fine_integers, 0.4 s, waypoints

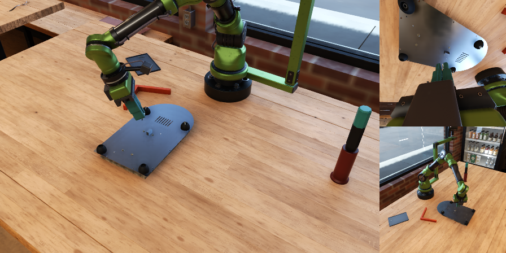R 404 -55 116, -23 26 -94, -75 -66 0, 6. Camera 968 527 720, -63 -45 -63, -58 81 0
40390,-5455,11597,-26932,12225,4907,608

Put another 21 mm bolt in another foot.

47829,362,10180,-24792,12536,7606,28
